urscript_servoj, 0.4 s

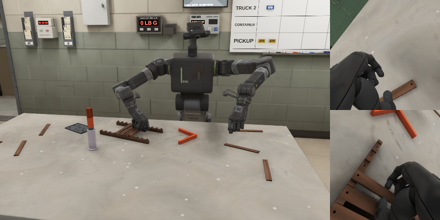R joints 69 44 -51 80 84 -80 -47, 569 -249 15, 0 -15 -99, 30 94 -15, 11, tips 19 28 105, 18 64 108, 6 45 63, -10 43 56, -22 42 51. L joints 115 43 -120 77 100 -37 9, 659 251 75, -1 0 -100, -92 40 0, 18, tips 17 -24 106, 17 -70 107, 6 -44 74, -10 -40 66, -21 -39 60. Torso joints 180. Base. Camera 1991 134 618, -94 -16 -31, -16 99 -1
servoj([1.1965, 0.7648, -0.8895, 1.4013, 1.4682, -1.3924, -0.8180]) # right
rq_move(226) # right
set_thumb([0.019, 0.028, 0.105]) # right
set_index([0.018, 0.064, 0.108]) # right
set_middle([0.006, 0.045, 0.063]) # right
set_ring([-0.010, 0.043, 0.056]) # right
set_little([-0.022, 0.042, 0.051]) # right
servoj([2.0059, 0.7467, -2.0945, 1.3447, 1.7540, -0.6529, 0.1531]) # left
rq_move(207) # left
set_thumb([0.017, -0.024, 0.106]) # left
set_index([0.017, -0.070, 0.107]) # left
set_middle([0.006, -0.044, 0.074]) # left
set_ring([-0.010, -0.040, 0.066]) # left
set_little([-0.021, -0.039, 0.060]) # left
set_torso([0.180])
set_base([0.000, 0.000, 0.0000])

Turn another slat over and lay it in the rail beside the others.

servoj([1.2037, 0.7639, -0.8875, 1.4045, 1.4715, -1.4018, -0.8110]) # right
rq_move(209) # right
set_thumb([0.017, 0.023, 0.107]) # right
set_index([0.017, 0.068, 0.108]) # right
set_middle([0.006, 0.044, 0.067]) # right
set_ring([-0.010, 0.042, 0.058]) # right
set_little([-0.021, 0.040, 0.053]) # right
servoj([2.0078, 0.7481, -2.0951, 1.3470, 1.7528, -0.6530, 0.1545]) # left
rq_move(208) # left
set_thumb([0.017, -0.024, 0.107]) # left
set_index([0.017, -0.069, 0.107]) # left
set_middle([0.006, -0.043, 0.074]) # left
set_ring([-0.010, -0.040, 0.065]) # left
set_little([-0.022, -0.039, 0.060]) # left
set_base([0.000, 0.000, 0.0001])
